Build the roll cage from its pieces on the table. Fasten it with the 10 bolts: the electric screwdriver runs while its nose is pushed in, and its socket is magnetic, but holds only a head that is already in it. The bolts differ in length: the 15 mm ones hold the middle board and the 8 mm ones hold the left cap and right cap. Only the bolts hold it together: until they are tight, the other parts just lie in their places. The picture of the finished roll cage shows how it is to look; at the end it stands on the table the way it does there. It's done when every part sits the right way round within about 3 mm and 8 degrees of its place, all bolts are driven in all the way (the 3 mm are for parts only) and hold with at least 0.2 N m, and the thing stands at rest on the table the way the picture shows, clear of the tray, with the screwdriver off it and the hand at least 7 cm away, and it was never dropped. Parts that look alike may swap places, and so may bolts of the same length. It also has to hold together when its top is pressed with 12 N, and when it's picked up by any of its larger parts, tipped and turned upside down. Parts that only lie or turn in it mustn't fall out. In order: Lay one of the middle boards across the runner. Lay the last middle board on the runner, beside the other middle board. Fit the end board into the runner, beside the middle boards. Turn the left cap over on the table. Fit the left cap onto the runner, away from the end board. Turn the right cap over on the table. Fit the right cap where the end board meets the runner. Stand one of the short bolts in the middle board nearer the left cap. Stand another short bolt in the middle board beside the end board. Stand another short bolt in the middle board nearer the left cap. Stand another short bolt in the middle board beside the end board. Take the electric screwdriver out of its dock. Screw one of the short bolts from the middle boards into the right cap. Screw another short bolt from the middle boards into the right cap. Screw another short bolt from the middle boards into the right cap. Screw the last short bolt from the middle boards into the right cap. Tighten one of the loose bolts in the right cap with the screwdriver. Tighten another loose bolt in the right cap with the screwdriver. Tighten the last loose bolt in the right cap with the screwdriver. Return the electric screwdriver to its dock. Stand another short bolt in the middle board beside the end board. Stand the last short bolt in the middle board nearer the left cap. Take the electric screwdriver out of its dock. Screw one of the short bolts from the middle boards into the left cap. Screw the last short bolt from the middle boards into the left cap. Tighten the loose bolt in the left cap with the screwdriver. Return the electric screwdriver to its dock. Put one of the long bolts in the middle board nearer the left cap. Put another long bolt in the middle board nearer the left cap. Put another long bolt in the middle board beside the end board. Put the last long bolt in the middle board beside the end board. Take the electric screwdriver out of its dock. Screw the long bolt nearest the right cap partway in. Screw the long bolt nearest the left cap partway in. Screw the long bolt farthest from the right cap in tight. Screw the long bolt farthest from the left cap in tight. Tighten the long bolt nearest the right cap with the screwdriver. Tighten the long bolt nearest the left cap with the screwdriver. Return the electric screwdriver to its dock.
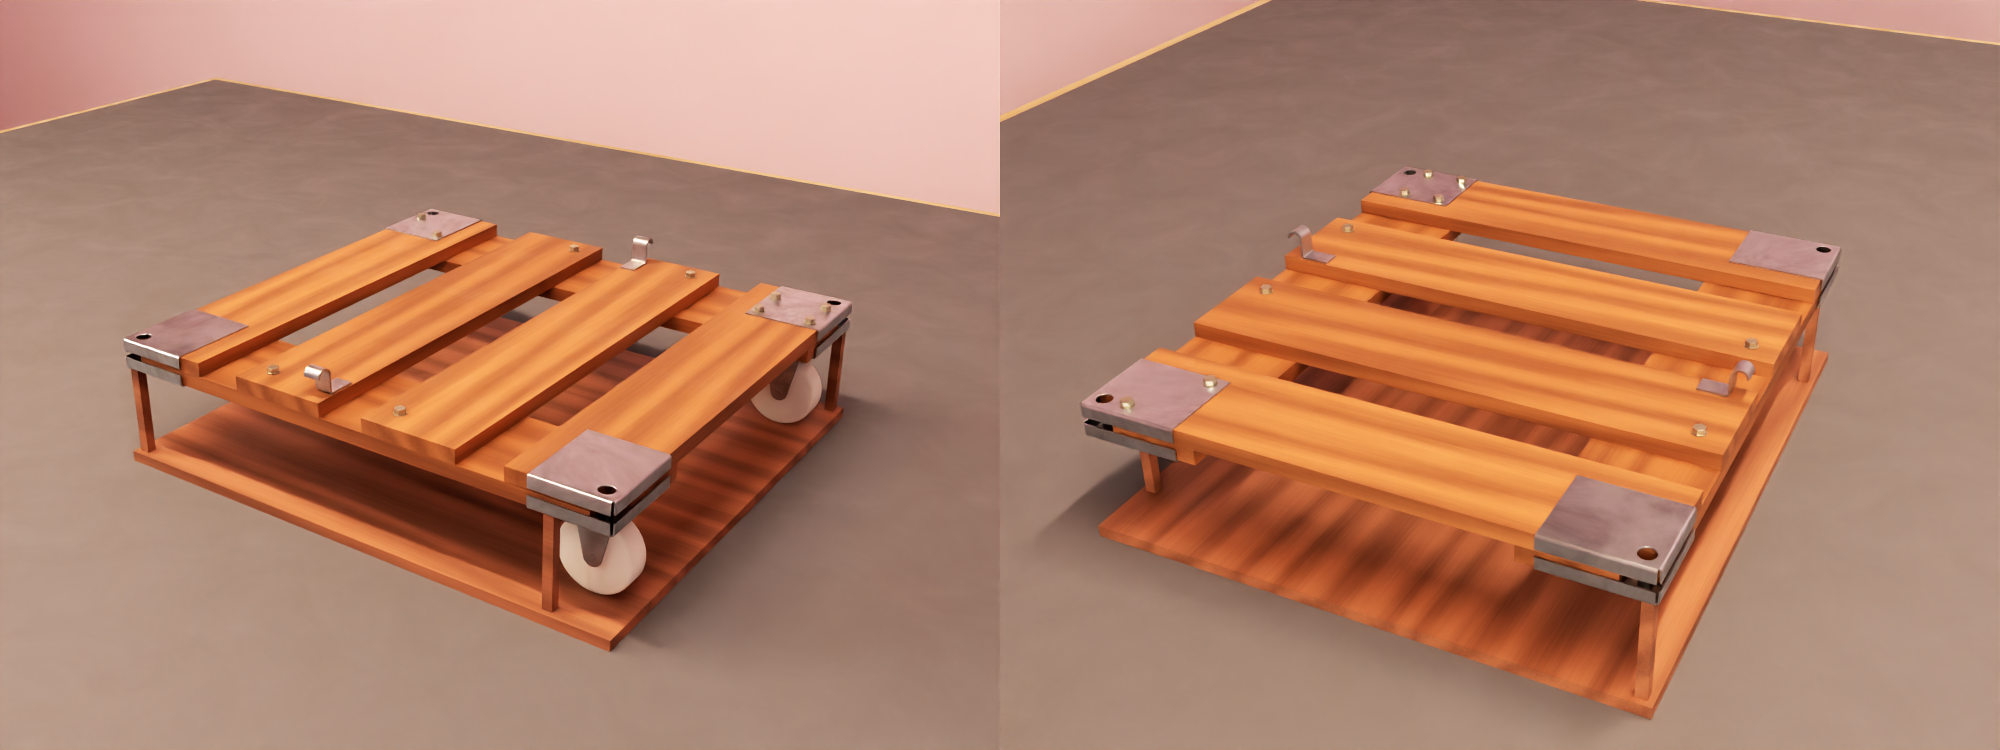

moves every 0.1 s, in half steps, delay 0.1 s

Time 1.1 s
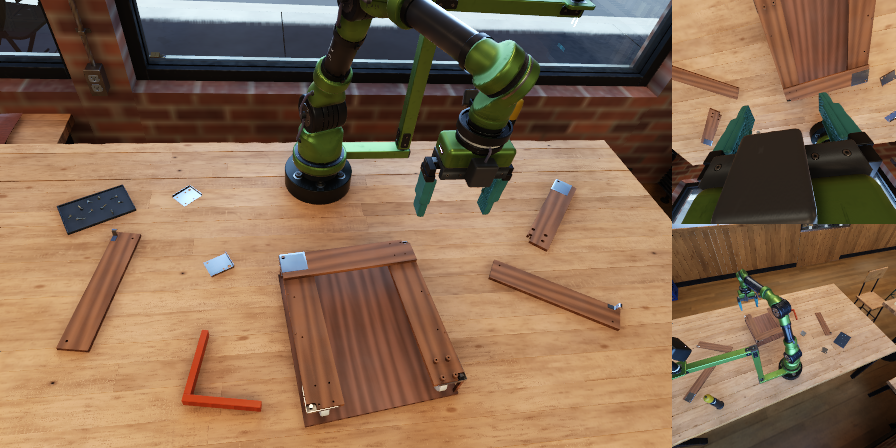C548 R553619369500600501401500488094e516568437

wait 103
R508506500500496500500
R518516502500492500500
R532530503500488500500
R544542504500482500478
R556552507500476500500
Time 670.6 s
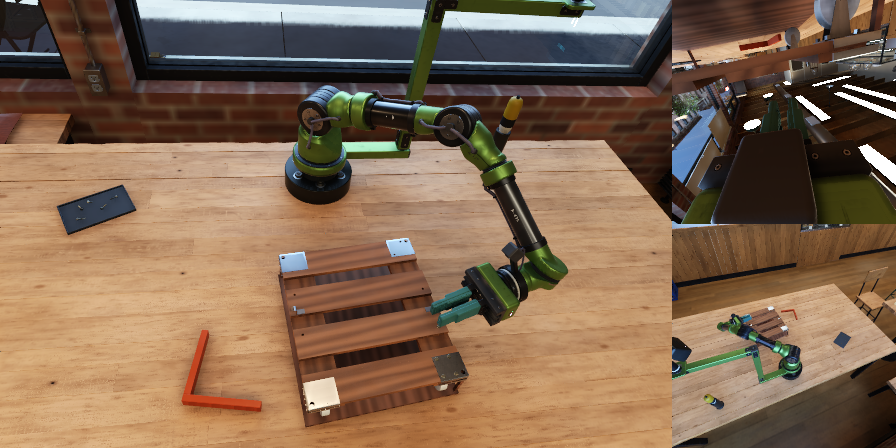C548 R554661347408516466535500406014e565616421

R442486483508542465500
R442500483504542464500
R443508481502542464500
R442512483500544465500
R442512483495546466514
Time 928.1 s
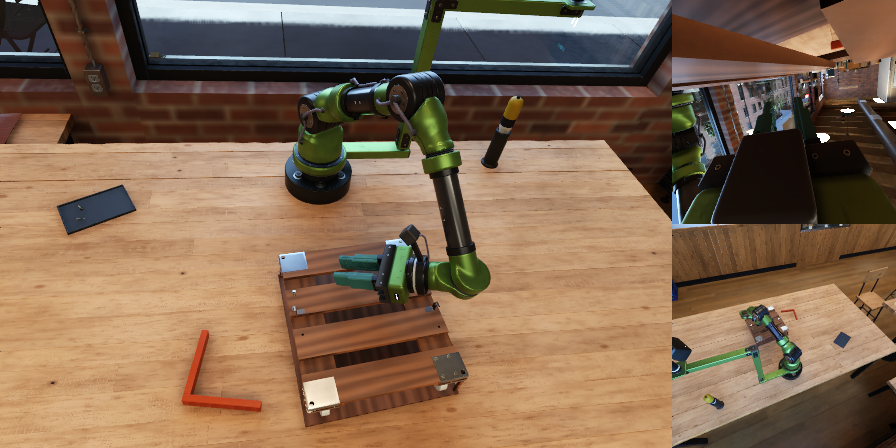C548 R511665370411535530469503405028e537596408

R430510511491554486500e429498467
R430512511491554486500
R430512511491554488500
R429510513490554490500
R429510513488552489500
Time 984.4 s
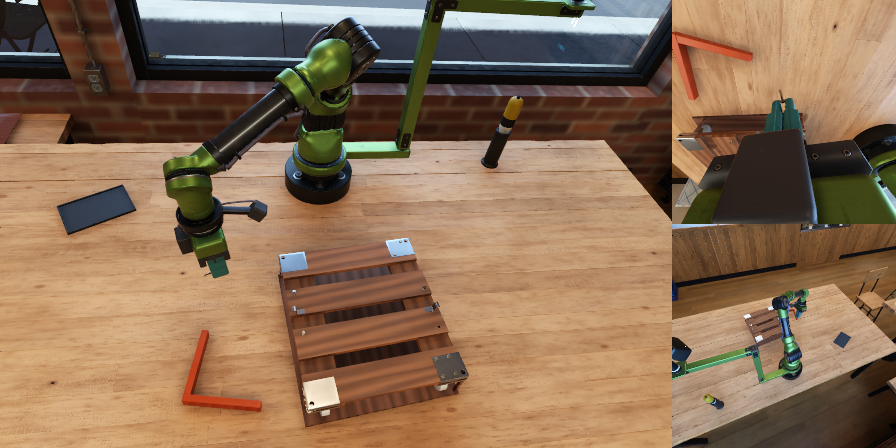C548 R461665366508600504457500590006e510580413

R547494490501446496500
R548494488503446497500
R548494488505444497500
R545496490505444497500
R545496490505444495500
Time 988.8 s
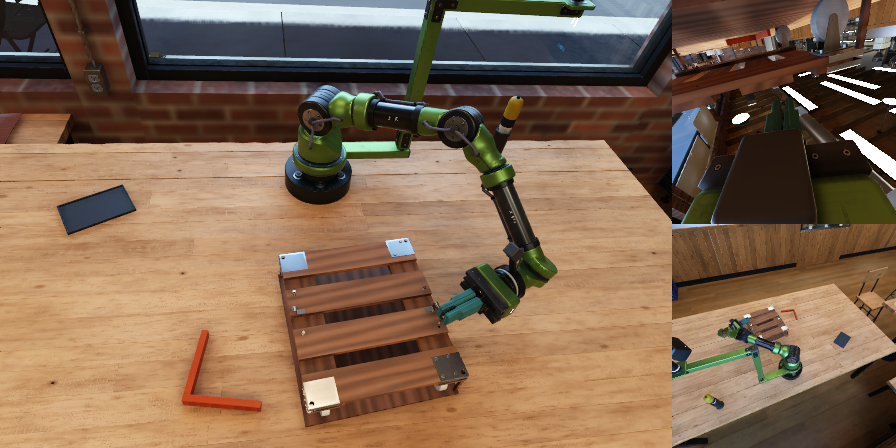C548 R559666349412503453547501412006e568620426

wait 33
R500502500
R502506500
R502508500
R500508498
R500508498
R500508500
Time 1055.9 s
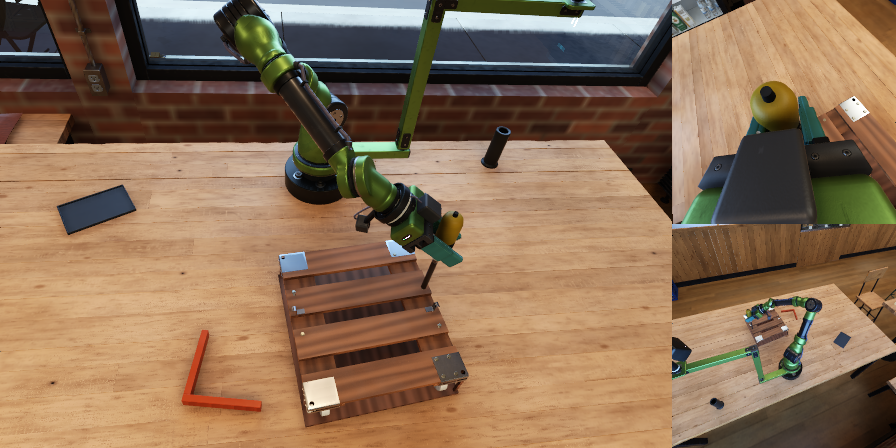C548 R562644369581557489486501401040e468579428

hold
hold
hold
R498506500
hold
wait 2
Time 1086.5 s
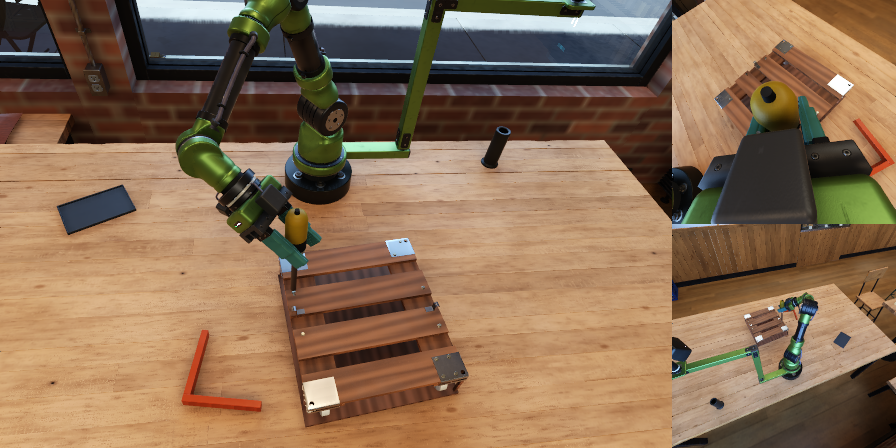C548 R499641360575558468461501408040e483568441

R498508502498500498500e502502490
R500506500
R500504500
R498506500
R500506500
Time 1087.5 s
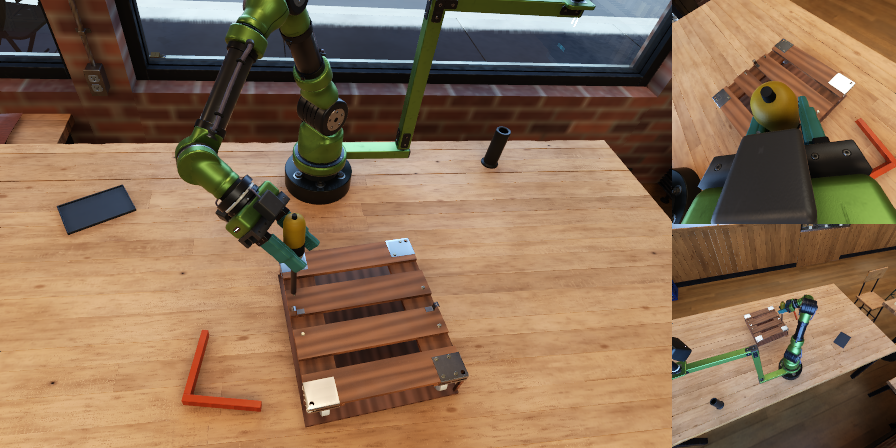C548 R499643360576556468460501408040e482569439

R502506500
R502506498
R503504497
hold
R502504498
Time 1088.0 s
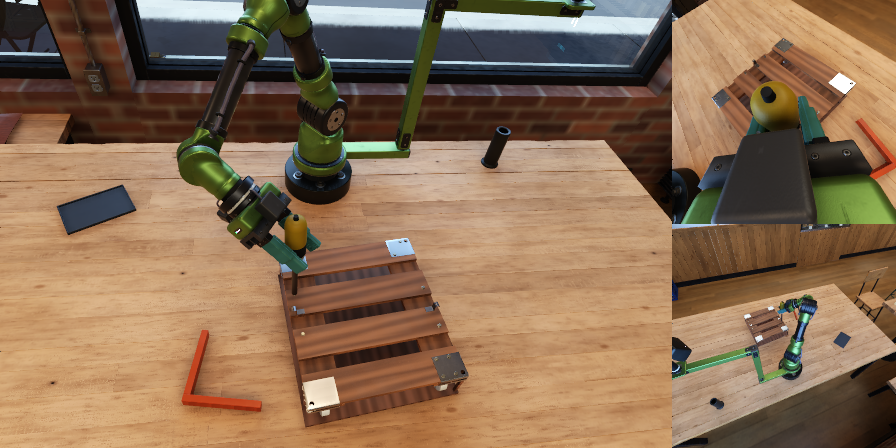C548 R500644360576557468460501408040e482569438

hold
hold
hold
hold
hold
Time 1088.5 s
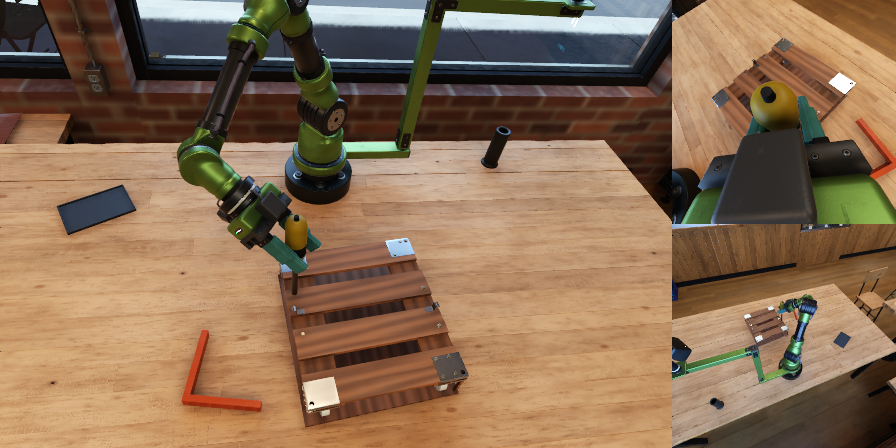C548 R500644360576557468460501408040e482569438

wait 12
R500504500
R500506502
hold
R500506500
hold
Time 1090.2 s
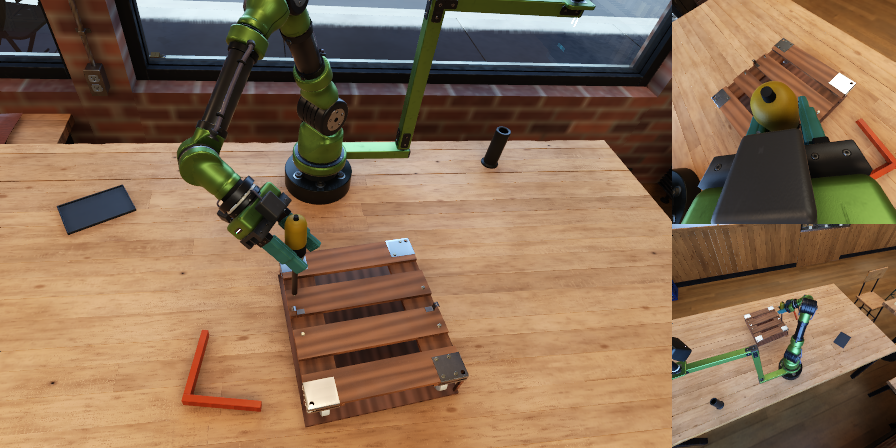C548 R500644360576556468460501408040e482569438

R500508500
hold
hold
hold
hold
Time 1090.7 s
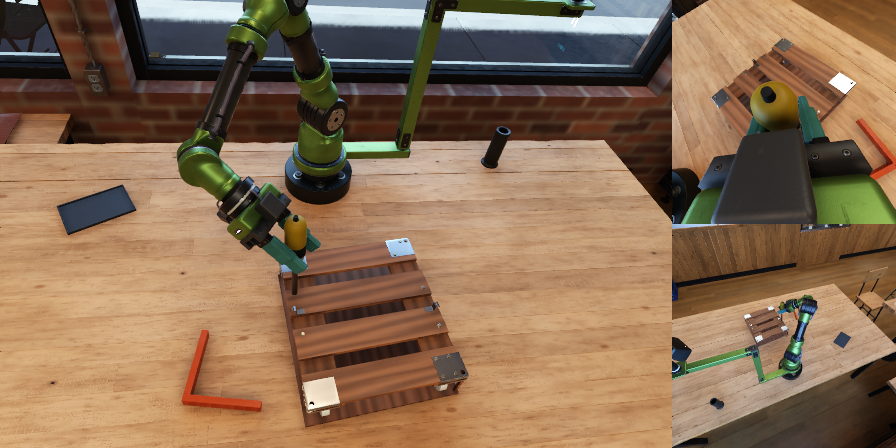C548 R499644360576556468460501408040e482569438

hold
hold
hold
hold
R500504500
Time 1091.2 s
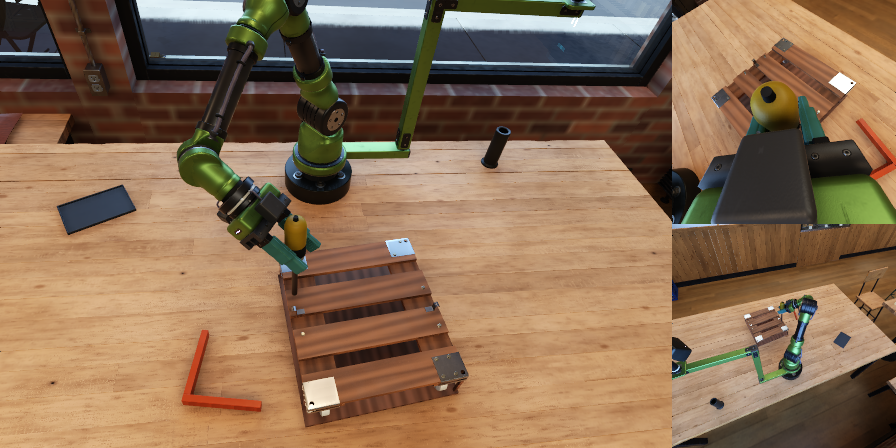C548 R499644360576556468460501408040e482569438

R500502500
R500498500
R500496500
hold
hold
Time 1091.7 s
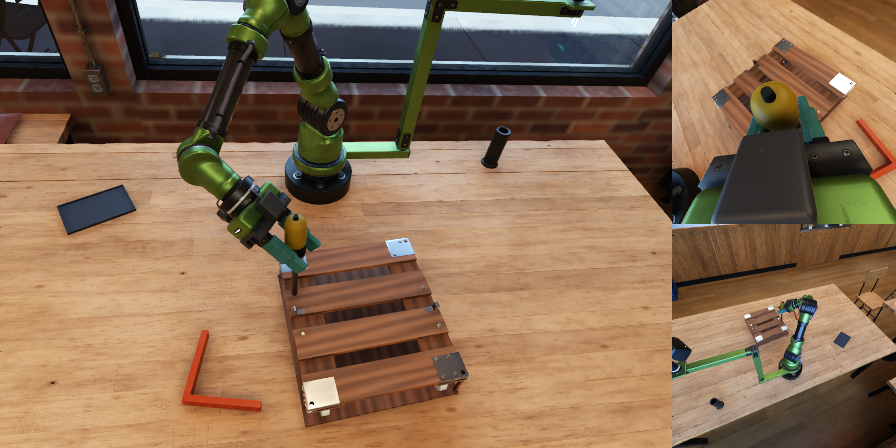C548 R499644360576556468461501408040e482569438

hold
hold
hold
hold
hold
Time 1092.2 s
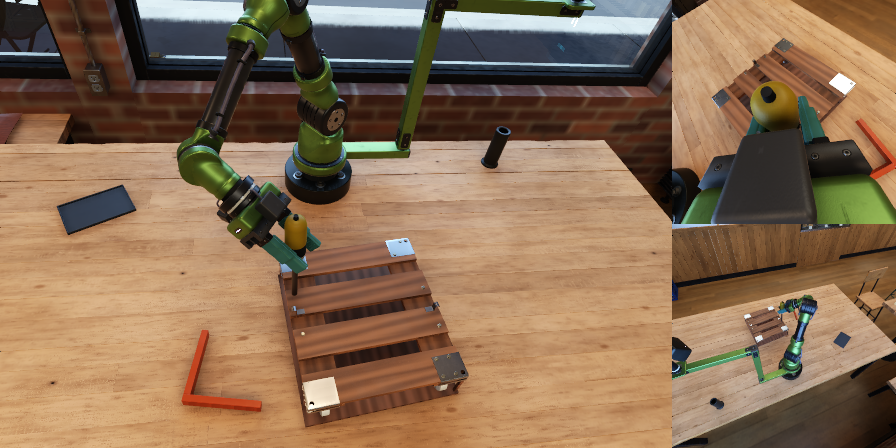C548 R500644360576556468461501408040e482569438

hold
hold
hold
hold
hold
hold
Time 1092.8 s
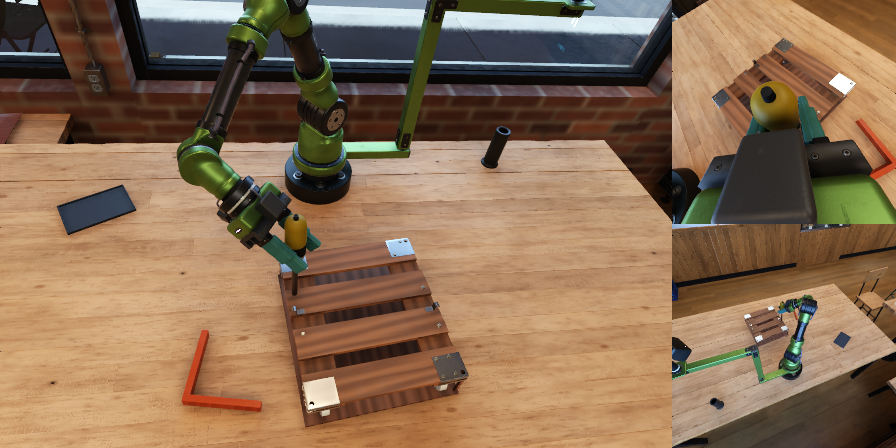C548 R500644360576556468461501408040e482569438

hold
hold
hold
hold
hold
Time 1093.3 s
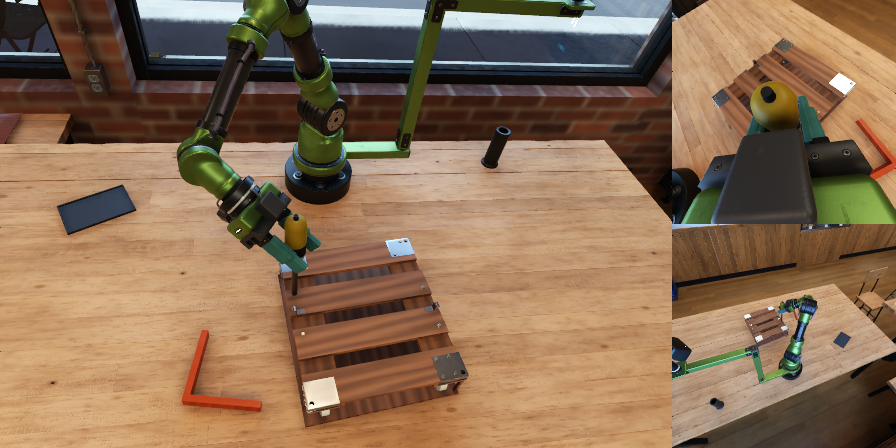C548 R500644360576556468461501408040e482569438

R500502498
R498504498
R498506498
R500508500
R500510500
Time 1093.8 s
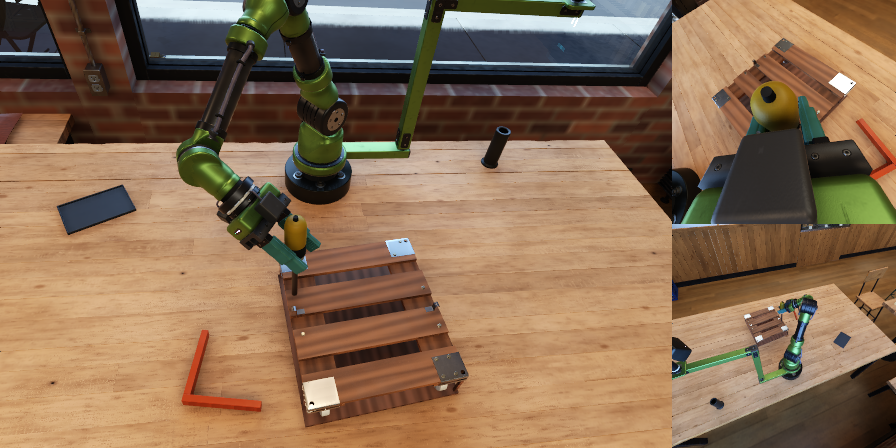C548 R499644360576556468461501408040e482569438

R500510500
R500508500
hold
R500508502
hold
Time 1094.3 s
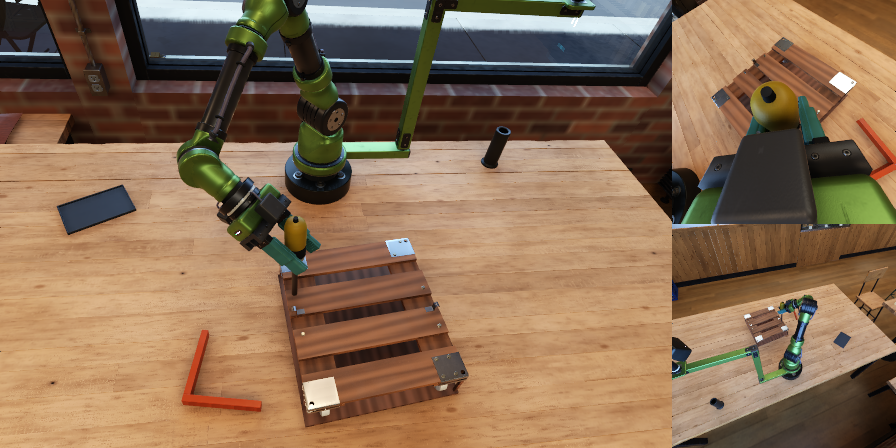C548 R499645360576556468461501408040e482569438

R500508500
hold
hold
hold
hold
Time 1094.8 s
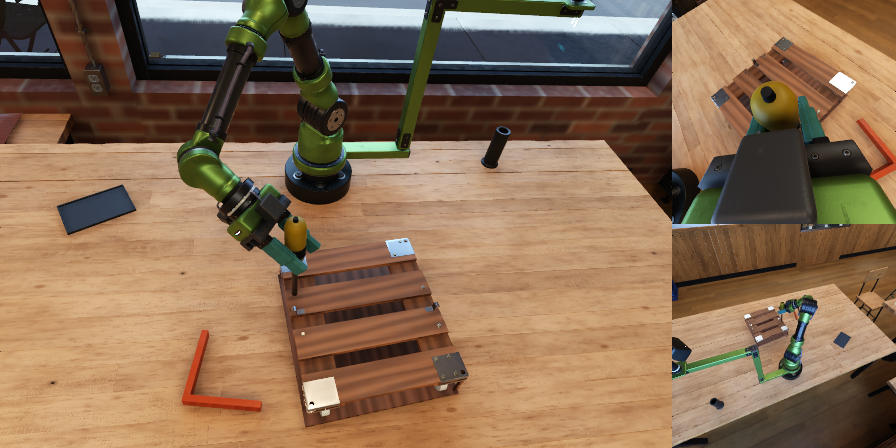C548 R499645360576556468460501408040e482569438

hold
hold
R500508500
hold
R502508500
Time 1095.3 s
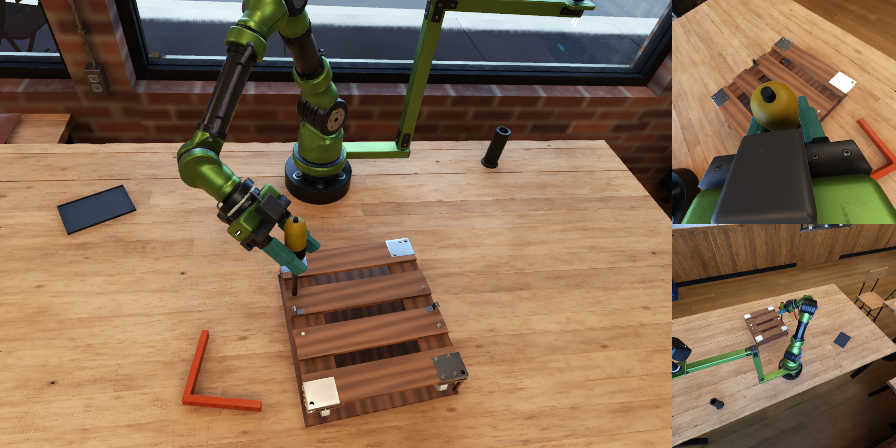C548 R499645360576556468460501408040e482569438

hold
R500508500
hold
hold
hold
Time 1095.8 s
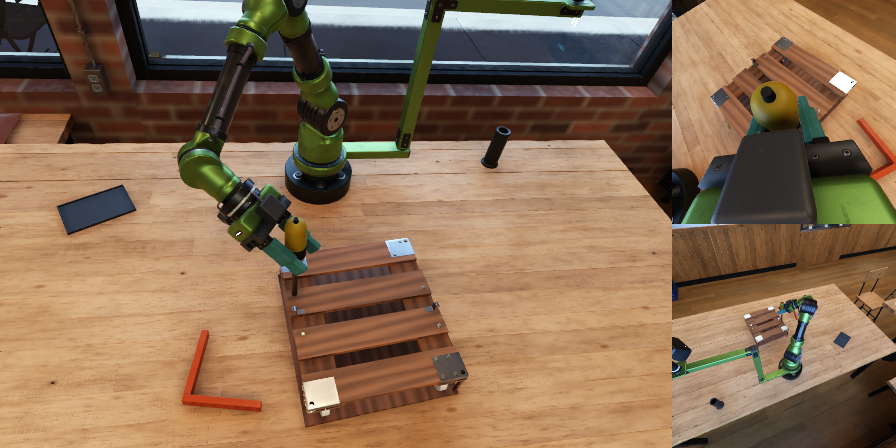C548 R500645360576556468460501408040e482569438

hold
R500508500
hold
hold
R500508500
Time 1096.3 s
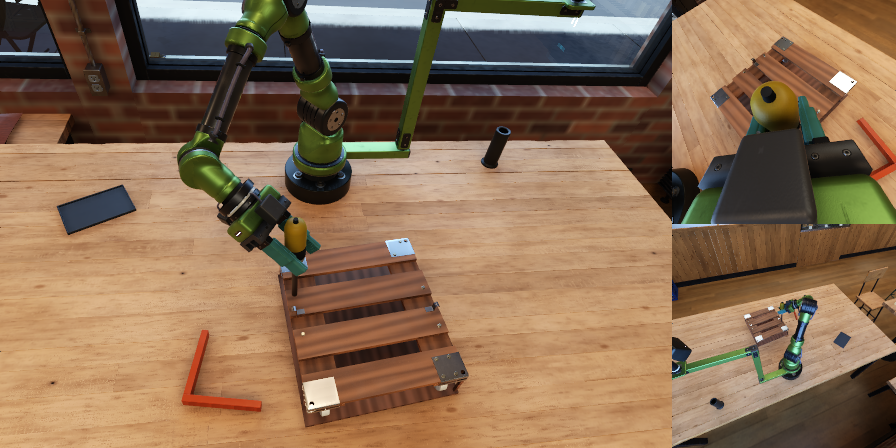C548 R499645360576556468460501408040e482569438

hold
hold
hold
hold
hold
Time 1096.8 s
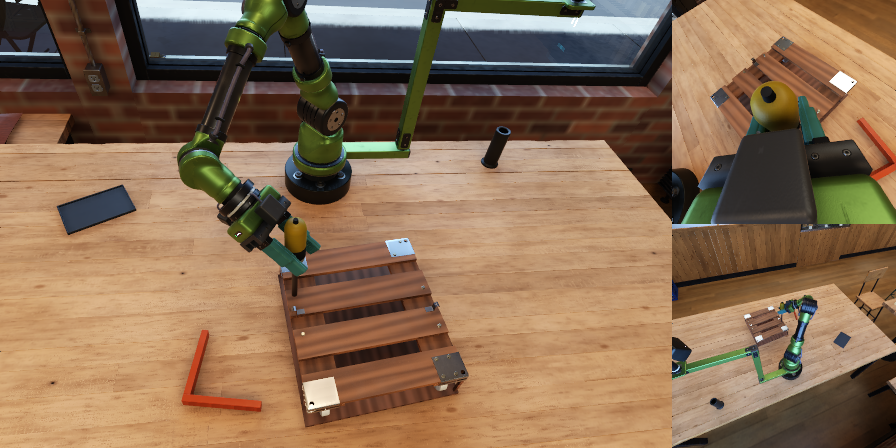C548 R499646360576556468460501408040e481569438

hold
hold
hold
hold
hold
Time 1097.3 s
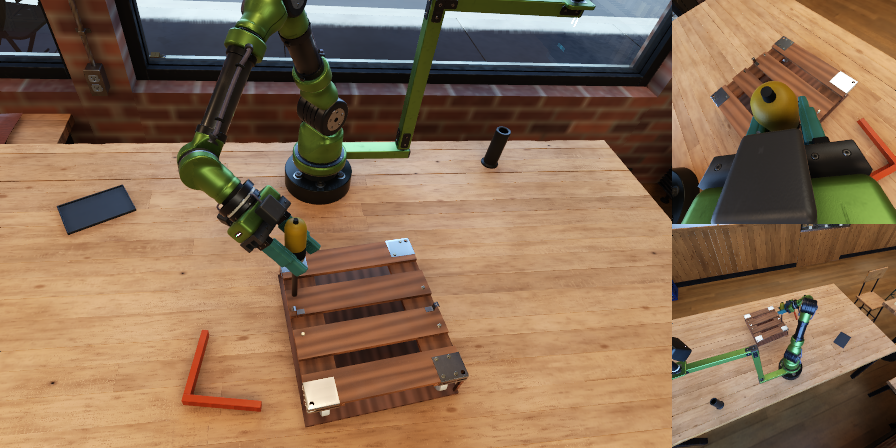C548 R500646360576556468461501408040e481569437

hold
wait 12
R500504500
R500502500500496502500
R500500502500494500500
R500498502498492500500
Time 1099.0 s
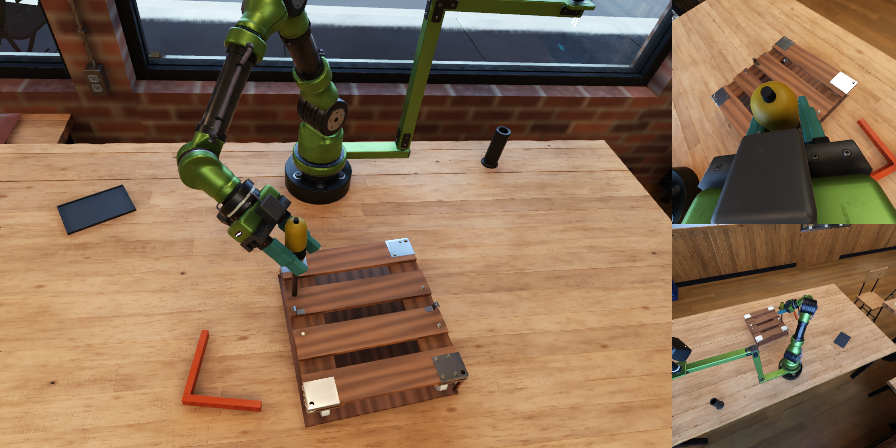C548 R500645360577557469462501407040e481569437

R500496502498492502500
R500494500
R500490500500498500500
R500488500
hold
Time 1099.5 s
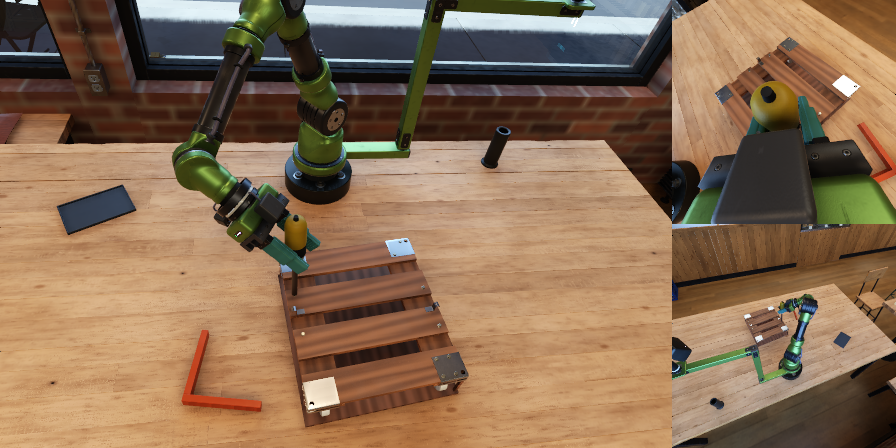C548 R500644360578556473466501406040e481570437

R500496500
hold
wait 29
R500496498
R500488490500504500500
R503478476500510500500
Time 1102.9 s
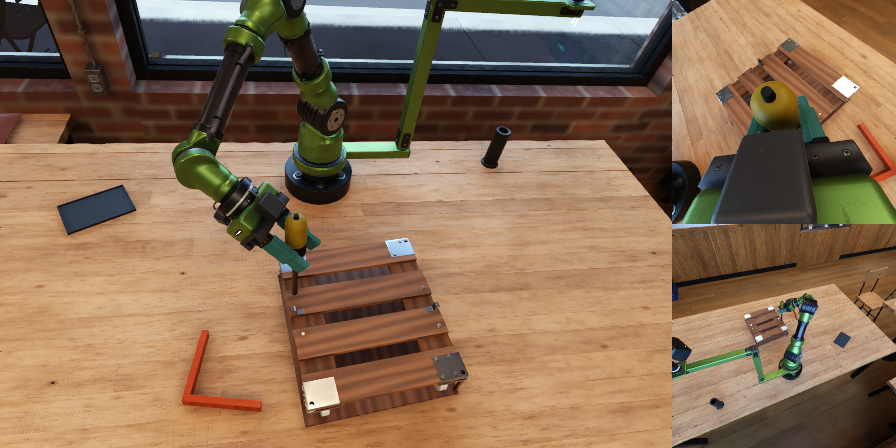C548 R500643360578556473466501406040e481570437

R505466458500518500500
R509464445500524500500
R511478435500528500500
R511496433498528500500
R509512443498526500500
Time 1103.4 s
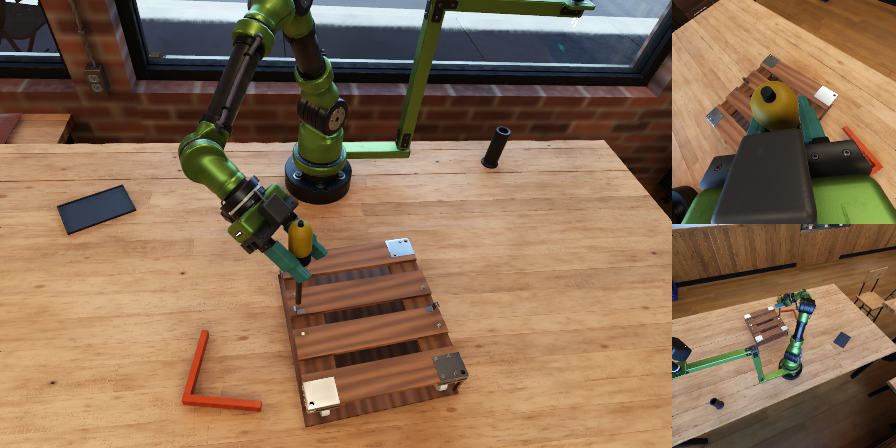C548 R502636348572556460451501413040e484569437

R506520456500520502500
R504518474500512502500
R500510490
hold
R500502500
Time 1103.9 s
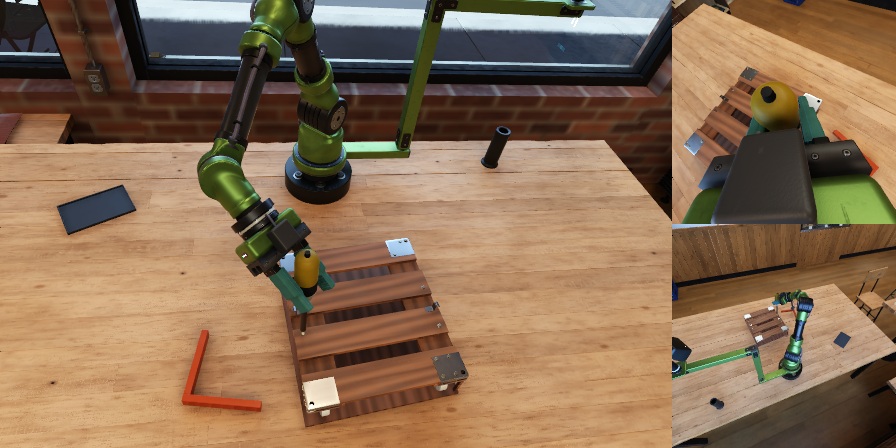C548 R504640338565556449438500421040e485570433

hold
hold
hold
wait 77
R500502500
R500506498
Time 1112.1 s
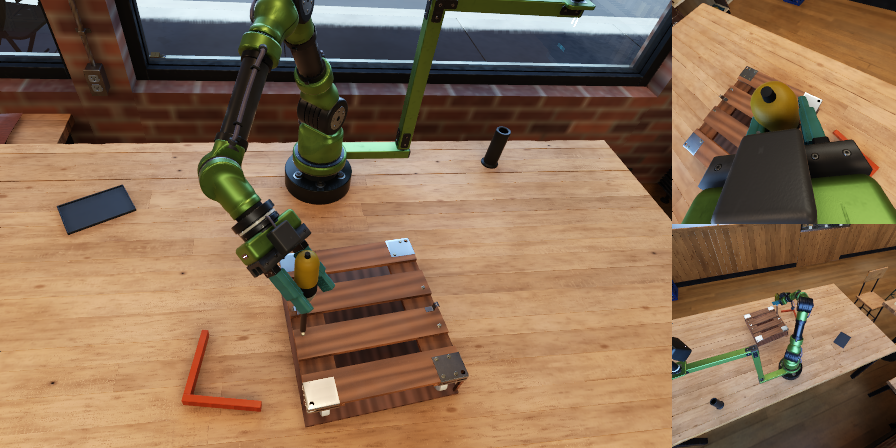C548 R504640338565556449438500421040e485570433

R500510498
R500508498
R500506500
R500504500
R500506500
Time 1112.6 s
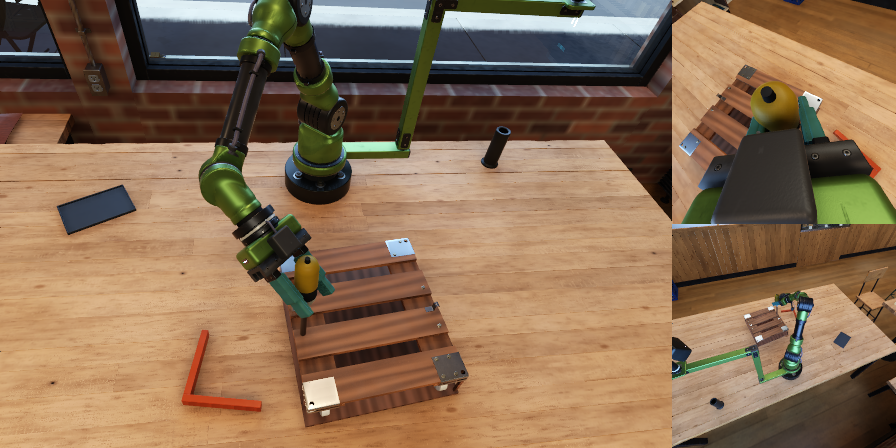C548 R504643338565556449438500421040e484571432

R500506500
R500508500
R500510502
hold
hold
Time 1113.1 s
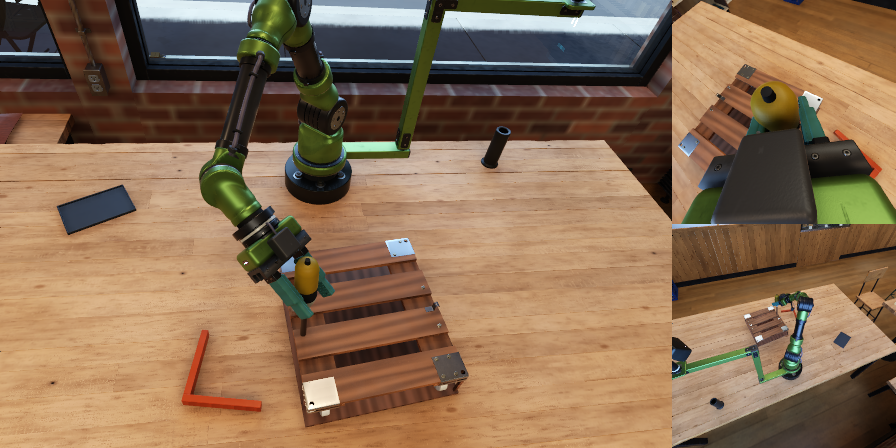C548 R504643338565556449438500421040e484571432

hold
hold
R500506500
R498506502
R497506503
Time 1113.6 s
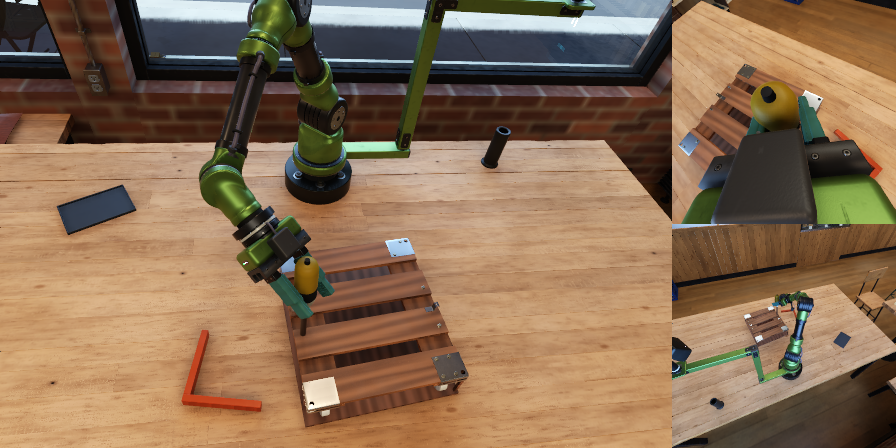C548 R504643338565556449438501421040e484571432

hold
R500506502
hold
hold
hold
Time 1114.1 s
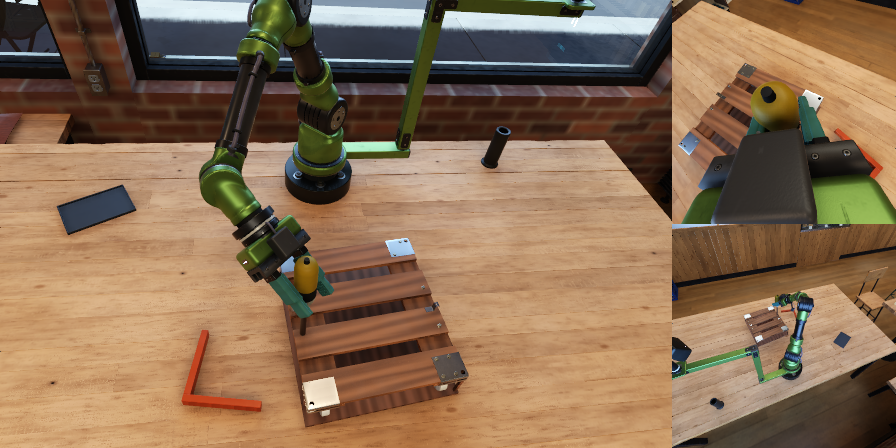C548 R504644338565556449438501421040e484571432

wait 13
R500506500
R500508500
R500508500
R500508500
hold
hold
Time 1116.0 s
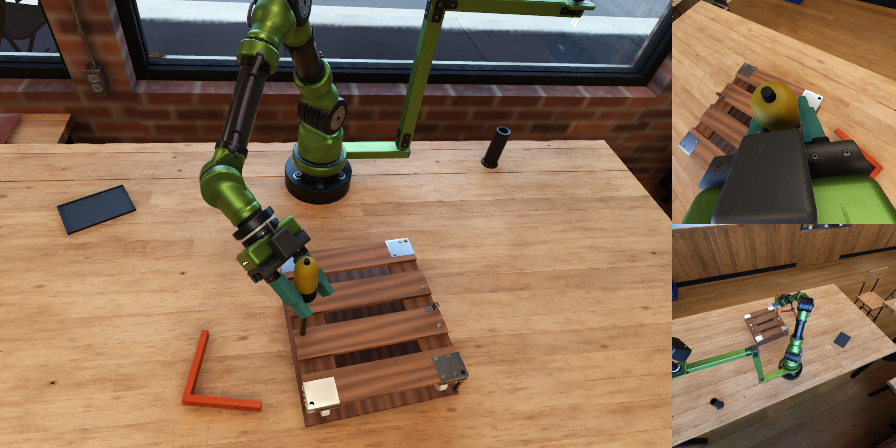C548 R504644338565557449438501421040e484571432

hold
hold
R500508500
hold
hold
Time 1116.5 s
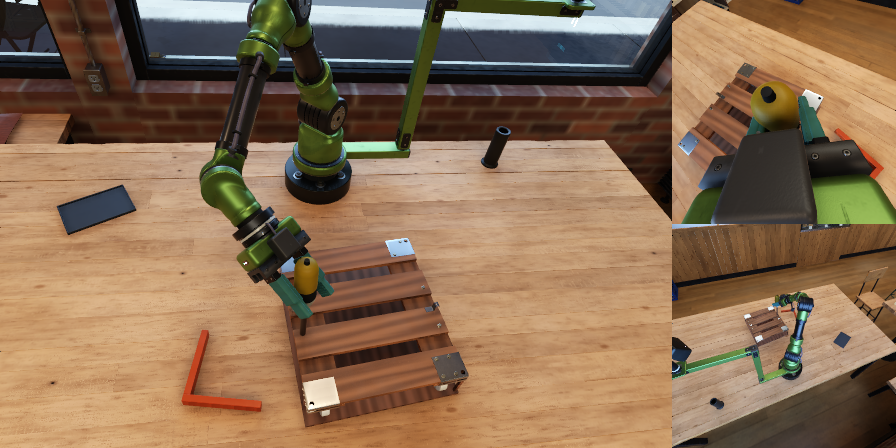C548 R504644338565557449438501421040e484571432

hold
hold
hold
R500504500
R500502500
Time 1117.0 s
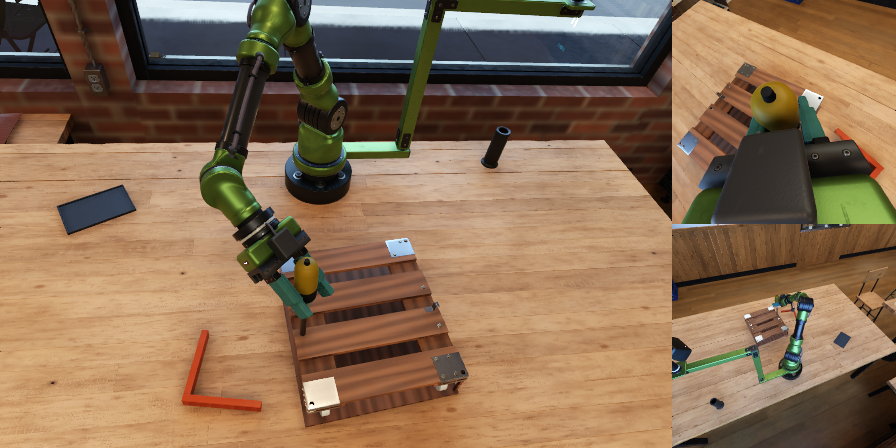C548 R504644338565557449438501421040e484571432

R500500500
R500498500
R500498500
hold
hold
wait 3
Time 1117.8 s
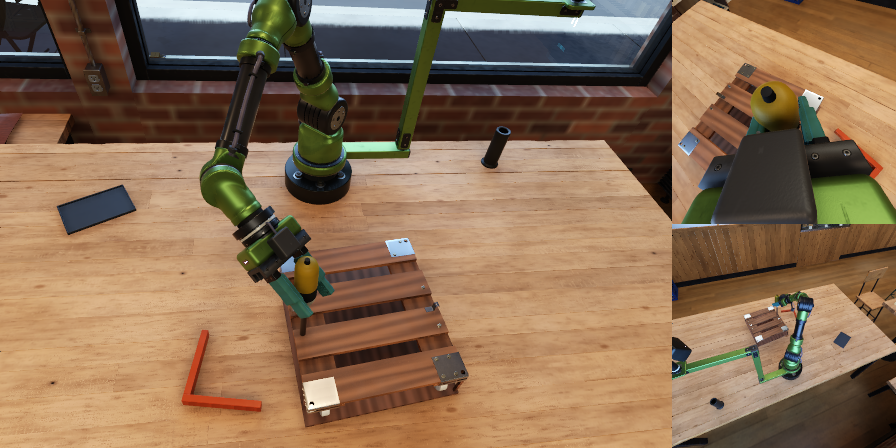C548 R504644338565557449438500421040e484571432

hold
hold
hold
hold
hold
